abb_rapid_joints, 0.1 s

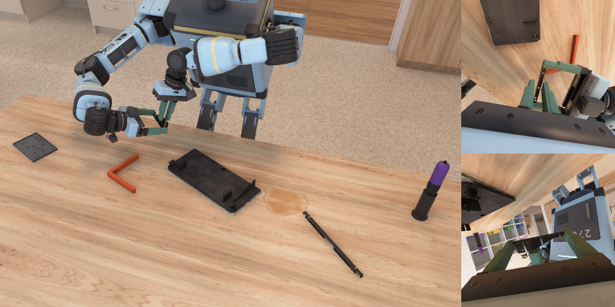R joints 96 32 -69 75 -42 99 92, 456 -101 145, -71 62 -34, -67 -74 6, 100. L joints 141 9 -106 107 -88 58 -34, 450 -76 168, 21 -27 -94, 71 -62 34, 16. Torso joints 361. Base. Camera 1438 456 942, -73 -22 -65, -30 95 1
T_ROB_R: MoveAbsJ [96.1,31.7,-69.4,75.5,-42.0,99.4,92.1], vmax, fine, tool0;
T_ROB_R: g_MoveTo 99.6;
T_ROB_L: MoveAbsJ [141.2,9.4,-105.6,106.6,-87.9,58.2,-33.6], vmax, fine, tool0;
T_ROB_L: g_MoveTo 15.6;
Set_torso [361.2];
Set_base [0.0,0.0,0.0];

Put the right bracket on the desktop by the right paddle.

T_ROB_R: g_MoveTo 90.4;
T_ROB_L: MoveAbsJ [140.7,9.0,-106.0,106.3,-88.5,57.9,-33.3], vmax, fine, tool0;
Set_base [0.0,0.2,0.0];
